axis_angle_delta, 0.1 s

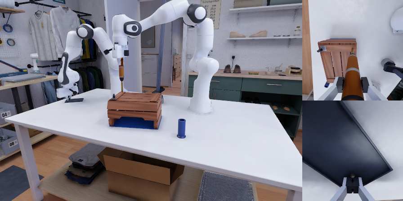R 227 -773 16, 0 0 -100, 100 -8 0, 2. L 359 -120 364, 1 -2 -100, -97 -23 -1, 31. Camera 1372 523 468, -88 -38 -29, -39 92 -1

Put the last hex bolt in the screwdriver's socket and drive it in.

right position: 0.0 0.0 0.5; gripper: 0.3
left position: 0.0 0.1 0.3; rotation: -0.99 -0.14 -0.10 0.2; gripper: 0.0
